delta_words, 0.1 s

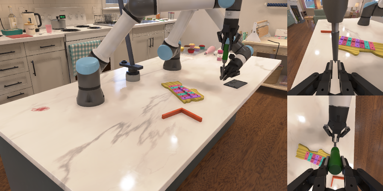R 469 236 1258, -1 100 -1, 73 1 -69, 29. L 486 421 1273, -68 43 -60, -66 0 75, 12. Camera 516, 0 39 92, 100 -1 0

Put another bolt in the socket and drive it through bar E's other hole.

R up 1 close 29 L right 7 up 5 away 7
